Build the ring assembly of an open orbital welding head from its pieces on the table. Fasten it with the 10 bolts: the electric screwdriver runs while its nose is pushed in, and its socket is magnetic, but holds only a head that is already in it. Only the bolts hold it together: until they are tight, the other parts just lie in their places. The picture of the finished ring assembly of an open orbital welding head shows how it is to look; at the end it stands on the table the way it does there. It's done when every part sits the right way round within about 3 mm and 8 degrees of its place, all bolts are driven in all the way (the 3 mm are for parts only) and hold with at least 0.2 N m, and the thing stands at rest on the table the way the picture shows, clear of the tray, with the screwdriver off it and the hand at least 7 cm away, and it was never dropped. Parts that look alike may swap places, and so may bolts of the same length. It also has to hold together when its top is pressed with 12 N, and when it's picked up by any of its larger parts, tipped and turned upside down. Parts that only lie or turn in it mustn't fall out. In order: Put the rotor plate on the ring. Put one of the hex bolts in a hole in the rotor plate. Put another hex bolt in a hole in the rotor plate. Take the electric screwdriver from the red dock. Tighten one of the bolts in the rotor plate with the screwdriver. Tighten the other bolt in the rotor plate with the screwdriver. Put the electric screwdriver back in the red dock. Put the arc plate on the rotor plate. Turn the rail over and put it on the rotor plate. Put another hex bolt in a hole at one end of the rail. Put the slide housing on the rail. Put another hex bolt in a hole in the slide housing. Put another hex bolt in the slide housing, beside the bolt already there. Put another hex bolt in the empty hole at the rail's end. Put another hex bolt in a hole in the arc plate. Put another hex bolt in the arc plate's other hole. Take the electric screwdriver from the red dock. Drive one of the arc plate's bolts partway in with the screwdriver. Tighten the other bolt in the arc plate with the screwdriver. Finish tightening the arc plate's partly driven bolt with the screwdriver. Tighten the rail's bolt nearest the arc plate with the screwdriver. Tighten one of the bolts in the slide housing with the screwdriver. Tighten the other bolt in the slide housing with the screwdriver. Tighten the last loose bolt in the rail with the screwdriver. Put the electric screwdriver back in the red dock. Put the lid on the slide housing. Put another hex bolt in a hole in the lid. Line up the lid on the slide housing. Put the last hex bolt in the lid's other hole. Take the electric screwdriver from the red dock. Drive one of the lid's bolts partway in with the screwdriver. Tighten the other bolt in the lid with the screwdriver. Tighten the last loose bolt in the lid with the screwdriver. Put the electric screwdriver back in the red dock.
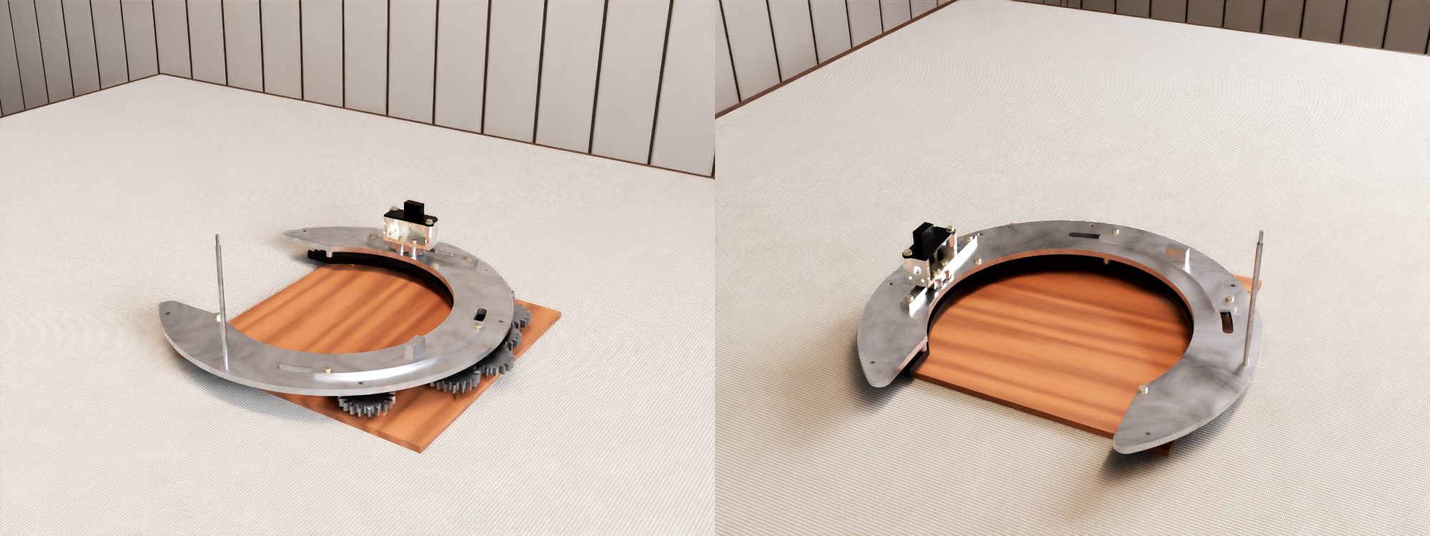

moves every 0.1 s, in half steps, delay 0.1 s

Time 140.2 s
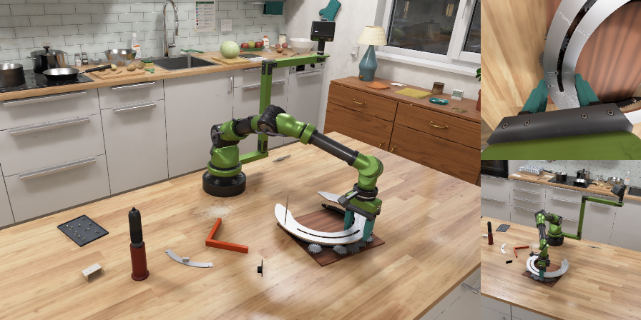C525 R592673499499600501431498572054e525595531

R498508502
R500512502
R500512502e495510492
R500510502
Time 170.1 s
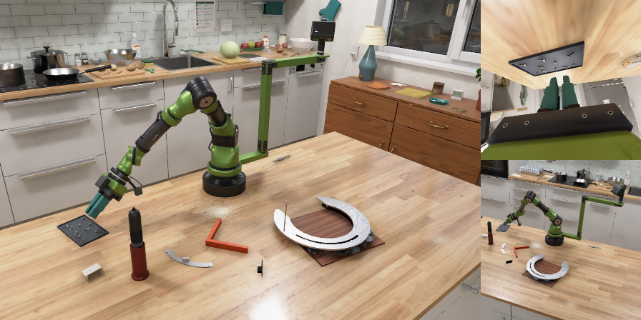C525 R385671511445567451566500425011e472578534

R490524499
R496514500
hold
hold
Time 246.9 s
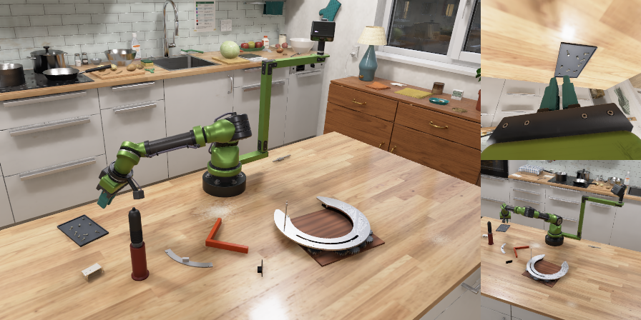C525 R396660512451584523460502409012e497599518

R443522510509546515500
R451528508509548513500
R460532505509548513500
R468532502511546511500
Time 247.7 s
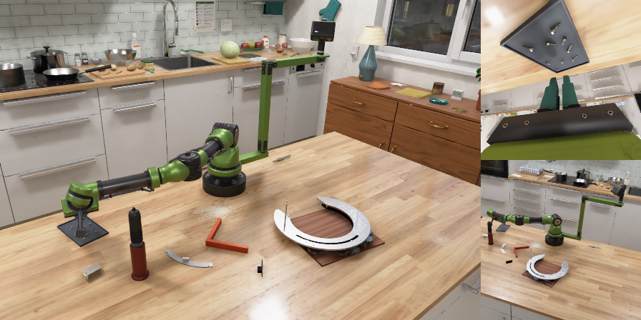C525 R377671514469569566410501457012e461629516

R494524502504514502500
R496520506502506502500
R498512504500502500500
hold
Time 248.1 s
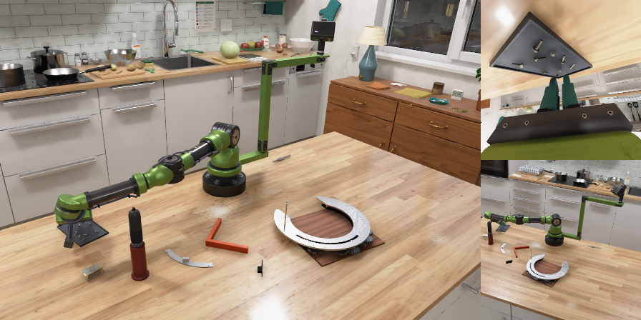C525 R375677515476565572405500469012e449634522

R500502500
hold
hold
hold
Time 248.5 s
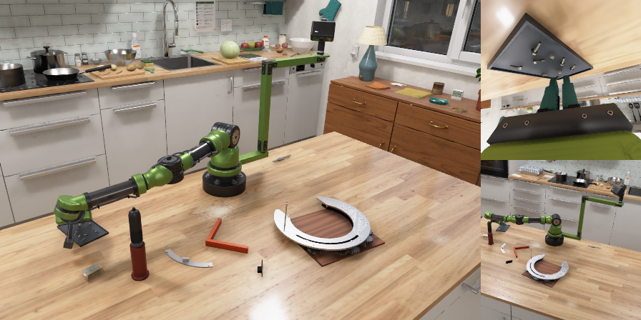C525 R375678516477566572405500469012e449634522

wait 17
R500502500
R498506502500498500500
R498512504500494500500
R498516504500492500500
R498514506500494502500
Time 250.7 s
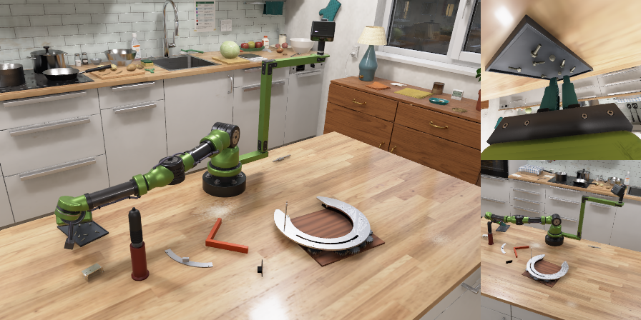C525 R374679516475566571406500467012e450634521

R498508504
R500504502500498500500
R500502500
hold
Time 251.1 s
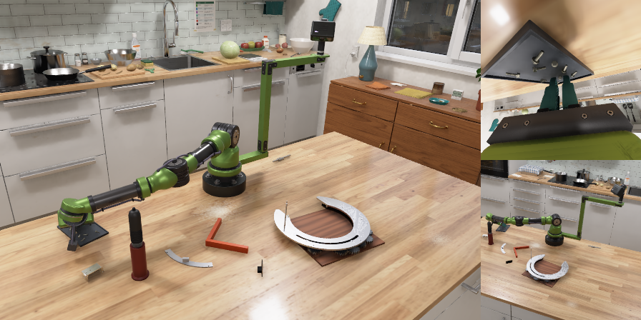C525 R374681517473566570407500464012e453635520

hold
R500500500500500500488
hold
hold
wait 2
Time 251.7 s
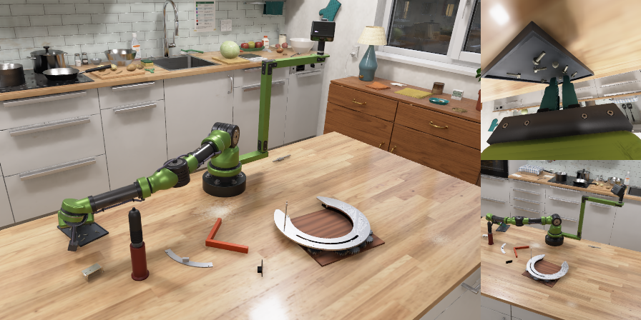C525 R374681517473566570407500464007e454635520

hold
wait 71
R500492498
R503480492
R509460491496496498500
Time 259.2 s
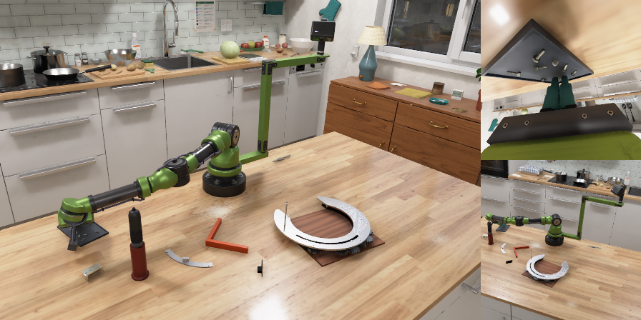C525 R374680516472565570407500464006e453635520

R517438491492492497500e546464479
R527422494488486495500
R534414497487482493500
R542416499485480491500
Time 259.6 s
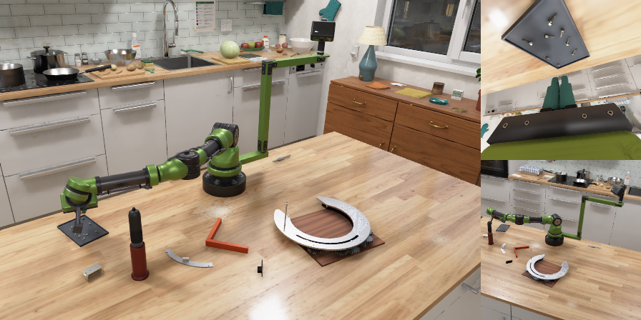C525 R379665515469571563410500456006e463627516

R550418500485480491500
R563430495485480489500
R573444490485480489500
R583456484487480489500e583446516
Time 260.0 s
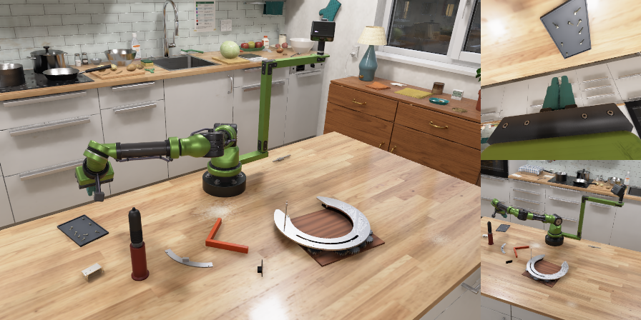C525 R391649514466581548418500442006e480609515

R590466481489482489500
R592476479489484489500
R594480477491486489500
R596486477491486489500
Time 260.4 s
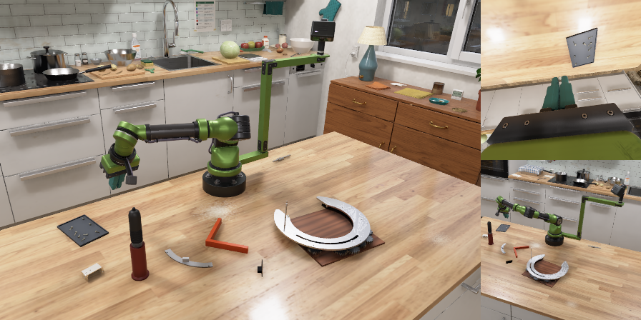C525 R411642509466588535427499431006e499597520

R596492477491486489500
R594494475493488489500e566484533
R594496475493488491500
R594498477493488491500
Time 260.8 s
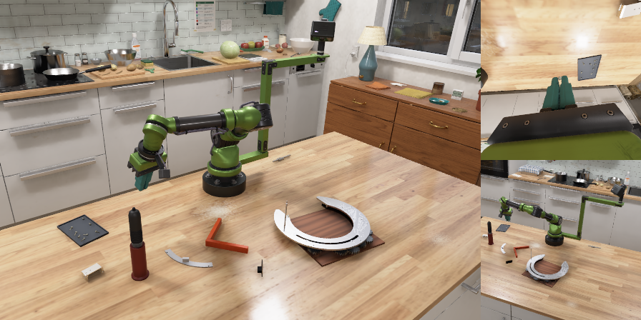C525 R432640504470592525435499424006e515591527

R596498477493488489500
R596498479493488489500
R598500482493488489500
R599502486495488490500
